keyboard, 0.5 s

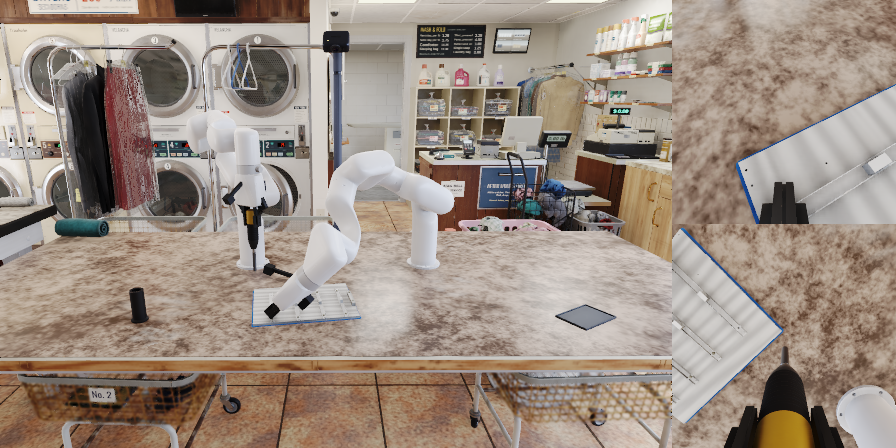R -272 379 1420, 1 100 0, -82 1 57, 35. L -181 586 1183, -67 71 22, 31 1 95, 0. Camera 627, 0 27 96, 100 0 0

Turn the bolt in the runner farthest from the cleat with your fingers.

R> x35 L> r5 w1 z14
